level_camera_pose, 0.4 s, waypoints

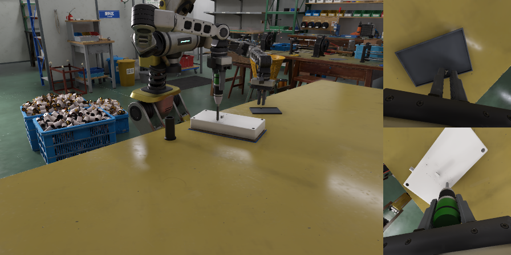R 109 290 1217, 2 100 0, 46 -1 -89, 36. L 358 450 1528, 0 100 0, -85 0 53, 13. Base. Camera 490, 0 36 93, 100 0 0
R527572554502600500546499411036 L589613632500600500415500553013 B500500500

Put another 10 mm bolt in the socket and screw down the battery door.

R527574554502600500546500411027
